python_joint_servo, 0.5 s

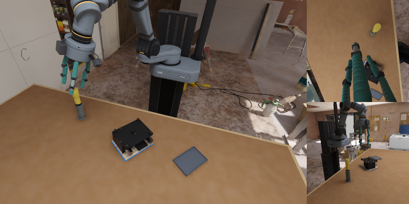R joints 40 -20 16 98 -34 63 33, 539 -311 315, 14 -31 -94, -88 -48 2, 64. Torso joints 770. Base. Camera 998 124 704, -76 -16 -63, -26 96 8
arm.servo_j([0.703, -0.348, 0.277, 1.705, -0.600, 1.096, 0.576])
arm.gripper.move(0.064)
torso.move(0.770)
base.move(0.000, 0.000, 0.000)

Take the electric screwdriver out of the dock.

arm.servo_j([0.907, -0.226, 0.435, 1.494, -0.429, 1.353, 0.142])
